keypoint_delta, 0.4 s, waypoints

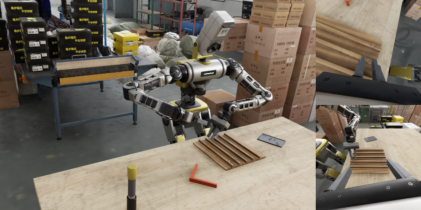R 230 656 1350, 78 46 43, 56 -20 -80, 100. L 354 856 1557, -53 75 -40, -63 -3 78, 20. Base. Camera 897, 2 39 92, 100 -5 0

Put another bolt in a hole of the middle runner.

R499500501 L532462504512515515520517509 B500500500
